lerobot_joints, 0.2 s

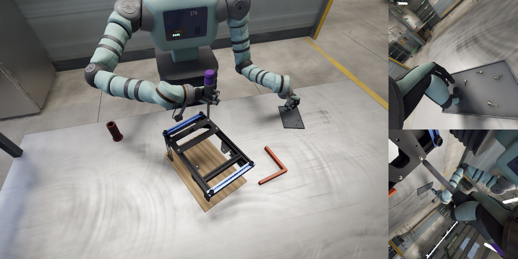R joints 66 42 -58 92 -57 51 5, 496 55 268, 48 86 -18, -88 45 -19, 0, tips 31 55 86, 16 28 61, 5 27 61. L joints 11 12 16 104 18 -130 133, 389 460 18, 13 3 -99, 26 -97 0, 5, tips 15 -27 91, 15 -52 92, 5 -37 62. Torso joints 254. Base. Camera 993 -133 744, -63 10 -77, 20 98 -4
{"right_j1.pos": 66.4, "right_j2.pos": 42.4, "right_j3.pos": -57.8, "right_j4.pos": 92.3, "right_j5.pos": -56.7, "right_j6.pos": 50.6, "right_j7.pos": 4.9, "right_grip.pos": 0, "right_thumb_x.pos": 30.8, "right_thumb_y.pos": 54.6, "right_thumb_z.pos": 85.6, "right_index_x.pos": 16.5, "right_index_y.pos": 28.5, "right_index_z.pos": 61.5, "right_middle_x.pos": 5.0, "right_middle_y.pos": 27.3, "right_middle_z.pos": 61.2, "left_j1.pos": 11.3, "left_j2.pos": 11.5, "left_j3.pos": 15.5, "left_j4.pos": 103.7, "left_j5.pos": 18.5, "left_j6.pos": -129.5, "left_j7.pos": 133.2, "left_grip.pos": 6, "left_thumb_x.pos": 14.7, "left_thumb_y.pos": -26.8, "left_thumb_z.pos": 90.9, "left_index_x.pos": 15.0, "left_index_y.pos": -52.0, "left_index_z.pos": 91.9, "left_middle_x.pos": 5.4, "left_middle_y.pos": -36.8, "left_middle_z.pos": 62.1, "t1.pos": 254.0, "forward.pos": 0.0, "left.pos": 0.0, "turn_left.pos": 0.0}

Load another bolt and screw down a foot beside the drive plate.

{"right_j1.pos": 66.5, "right_j2.pos": 42.4, "right_j3.pos": -57.7, "right_j4.pos": 92.5, "right_j5.pos": -56.7, "right_j6.pos": 50.6, "right_j7.pos": 5.0, "right_grip.pos": 0, "right_thumb_x.pos": 28.6, "right_thumb_y.pos": 58.0, "right_thumb_z.pos": 83.9, "right_index_x.pos": 19.3, "right_index_y.pos": 37.5, "right_index_z.pos": 45.5, "right_middle_x.pos": 5.1, "right_middle_y.pos": 39.3, "right_middle_z.pos": 46.1, "left_j1.pos": 11.2, "left_j2.pos": 11.5, "left_j3.pos": 15.5, "left_j4.pos": 103.7, "left_j5.pos": 18.4, "left_j6.pos": -129.5, "left_j7.pos": 133.2, "left_grip.pos": 6, "left_thumb_x.pos": 14.8, "left_thumb_y.pos": -26.8, "left_thumb_z.pos": 90.9, "left_index_x.pos": 15.1, "left_index_y.pos": -51.5, "left_index_z.pos": 91.8, "left_middle_x.pos": 5.4, "left_middle_y.pos": -36.9, "left_middle_z.pos": 61.7, "t1.pos": 254.2, "forward.pos": 0.0, "left.pos": 0.0, "turn_left.pos": 0.0}
